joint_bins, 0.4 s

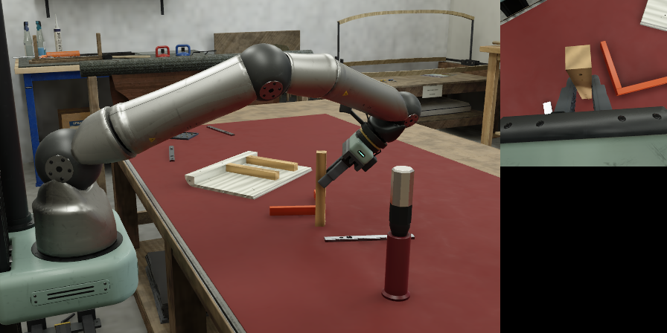R joints 22 62 40 61 -7 102 -138, 577 32 108, -61 35 -71, 50 87 0, 20. Torso joints 430. Base. Camera -14 -1066 496, 34 90 -28, 93 -36 -2

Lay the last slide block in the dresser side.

128 124 129 131 129 127 130 0 128 128 128 128
